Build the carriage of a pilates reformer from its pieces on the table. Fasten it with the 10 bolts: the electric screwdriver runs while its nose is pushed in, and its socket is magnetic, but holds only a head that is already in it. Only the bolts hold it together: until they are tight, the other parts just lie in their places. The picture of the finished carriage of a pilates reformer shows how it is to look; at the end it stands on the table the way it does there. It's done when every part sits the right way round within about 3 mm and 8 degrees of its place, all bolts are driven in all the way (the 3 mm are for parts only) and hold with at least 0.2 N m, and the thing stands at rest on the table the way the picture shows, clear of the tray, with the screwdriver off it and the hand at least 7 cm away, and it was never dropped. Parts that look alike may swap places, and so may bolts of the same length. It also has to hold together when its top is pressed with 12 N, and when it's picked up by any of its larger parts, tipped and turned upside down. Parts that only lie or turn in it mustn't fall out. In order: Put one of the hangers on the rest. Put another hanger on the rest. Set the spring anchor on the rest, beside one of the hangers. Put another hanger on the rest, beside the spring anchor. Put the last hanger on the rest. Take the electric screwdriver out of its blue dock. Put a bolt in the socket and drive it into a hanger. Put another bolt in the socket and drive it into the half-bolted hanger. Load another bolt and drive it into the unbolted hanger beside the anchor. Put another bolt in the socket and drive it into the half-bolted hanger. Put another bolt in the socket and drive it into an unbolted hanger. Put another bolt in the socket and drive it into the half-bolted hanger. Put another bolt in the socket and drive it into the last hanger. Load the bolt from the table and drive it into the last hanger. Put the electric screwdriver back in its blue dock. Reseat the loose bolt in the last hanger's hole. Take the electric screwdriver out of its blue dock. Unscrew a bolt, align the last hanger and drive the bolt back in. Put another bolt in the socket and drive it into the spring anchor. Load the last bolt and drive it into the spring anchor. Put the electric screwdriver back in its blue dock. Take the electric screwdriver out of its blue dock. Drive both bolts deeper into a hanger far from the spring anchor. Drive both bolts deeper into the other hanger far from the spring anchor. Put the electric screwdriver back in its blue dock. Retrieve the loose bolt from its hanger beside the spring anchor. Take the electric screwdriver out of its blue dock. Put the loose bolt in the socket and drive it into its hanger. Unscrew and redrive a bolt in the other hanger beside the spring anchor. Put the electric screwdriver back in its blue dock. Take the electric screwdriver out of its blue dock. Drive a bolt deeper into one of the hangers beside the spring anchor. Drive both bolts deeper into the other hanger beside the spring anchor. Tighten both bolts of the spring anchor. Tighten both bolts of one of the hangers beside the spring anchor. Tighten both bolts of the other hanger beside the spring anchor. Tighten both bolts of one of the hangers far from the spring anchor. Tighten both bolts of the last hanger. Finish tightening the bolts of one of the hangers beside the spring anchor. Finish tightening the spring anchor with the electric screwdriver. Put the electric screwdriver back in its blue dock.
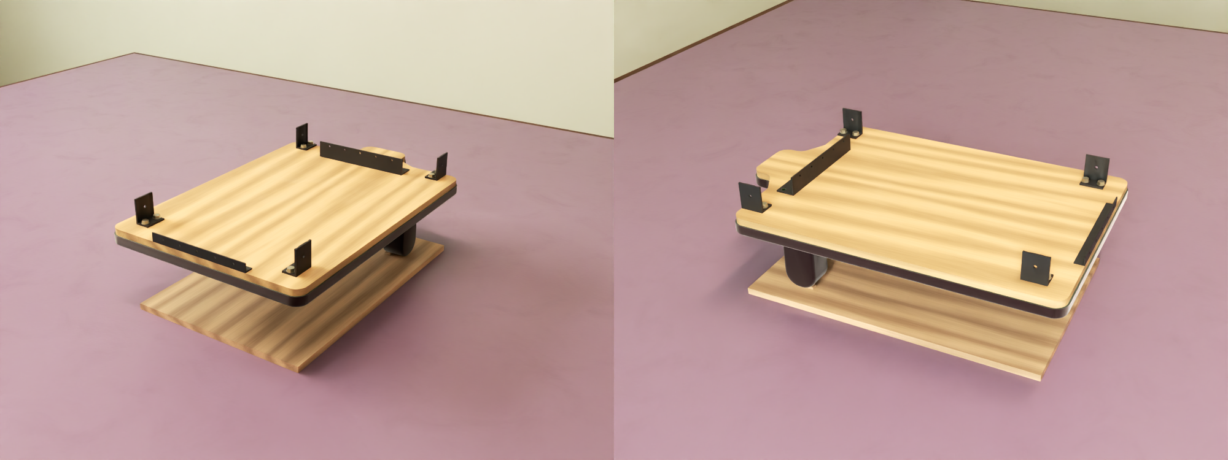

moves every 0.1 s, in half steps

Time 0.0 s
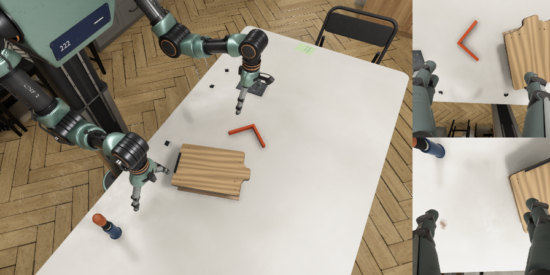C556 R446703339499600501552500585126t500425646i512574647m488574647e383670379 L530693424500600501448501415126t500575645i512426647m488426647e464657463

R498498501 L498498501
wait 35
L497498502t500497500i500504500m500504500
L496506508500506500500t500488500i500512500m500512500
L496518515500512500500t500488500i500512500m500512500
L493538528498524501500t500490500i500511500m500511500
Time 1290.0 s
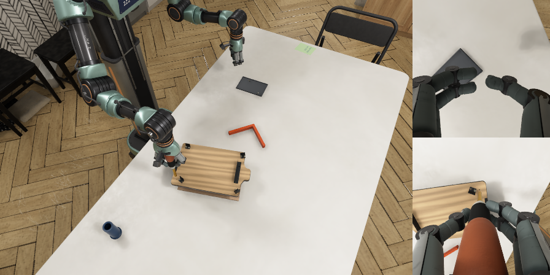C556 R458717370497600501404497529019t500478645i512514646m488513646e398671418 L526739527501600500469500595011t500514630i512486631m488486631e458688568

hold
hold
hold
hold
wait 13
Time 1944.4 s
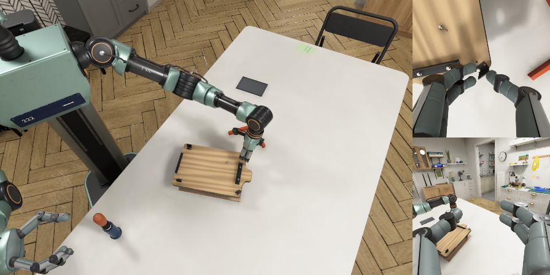C556 R417646289596500528528502404056t500463646i512536647m488536647e331694327 L531746393489599497544507589014t500516645i512485647m488485646e472690440

L497496502500474500500
L497496502500474500500
L496496501500474500500
L494498502500472500500
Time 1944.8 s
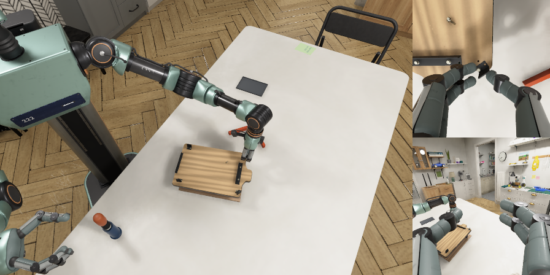C556 R417646289596500528528502404056t500463646i512536647m488536647e331694327 L531745393490599496527507596014t500516645i512485647m488485646e472690441

L494498502500472500500
L497496502499472498500
L497496502499472498500
L495496504500472500500
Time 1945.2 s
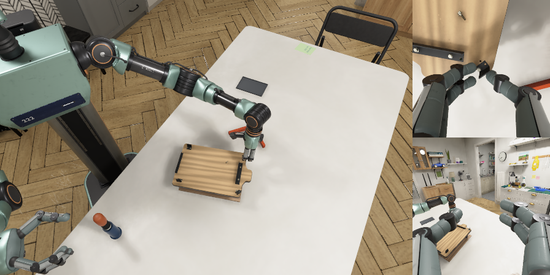C556 R417646289596500528528502404056t500463646i512536647m488536647e331694327 L530745393492599493507507600014t500516645i512485647m488485646e472690444

L494496502500472500500
L496498501500472500500
L497498502502474499500
L497498502502474499500
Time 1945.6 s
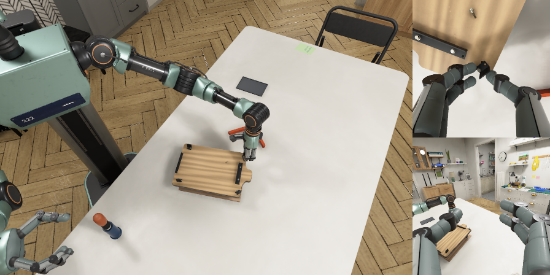C556 R417646289596500528528502404056t500463646i512536647m488536647e331694327 L530746393493600493488506599014t500516645i512485647m488485646e471690446

L496496501500472500500
L496496501500472500500
L497496502500472500500
L497498502500474500500
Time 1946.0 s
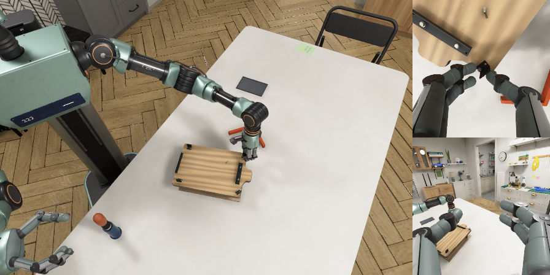C556 R417646289596500528528502404056t500463646i512536647m488536647e331694327 L530745393495600492468506595014t500516645i512485647m488485646e471690448

L497498502500476500500
L496498501500478500500
L496496501500480500500
L496496501500484500500
